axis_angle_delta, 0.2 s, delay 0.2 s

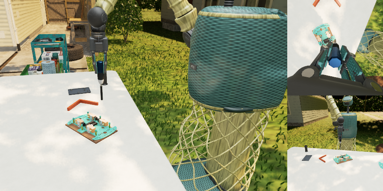R 656 -83 297, 0 0 -100, -99 12 0, 26. Base. Camera 777 937 599, -29 -87 -40, -95 31 3

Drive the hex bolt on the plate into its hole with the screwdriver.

position: 1.2 8.7 -3.2; rotation: 0.02 0.00 1.00 16.6; gripper: 0.0
base: 0.0 0.0 0.0
